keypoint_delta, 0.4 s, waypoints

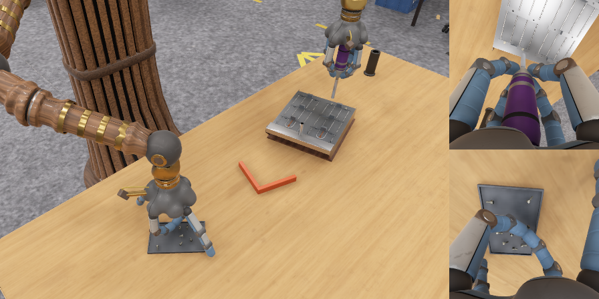R -133 852 622, 0 100 0, 62 0 78, 0, tips 0 -7 162, 130 0 170, 0 8 162, -130 0 170. L 383 679 1131, 0 100 -2, -82 -2 -57, 20, tips 0 21 177, 24 0 178, 1 -19 177, -17 0 178. Base. Camera 1630, 0 68 74, 100 0 0

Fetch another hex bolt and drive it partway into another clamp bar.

R507485496498499501498499500t500502499i502500499m500497498r499500499 L499499501513501507488500490t503483489i463505474m502522486r516495490 B500500500
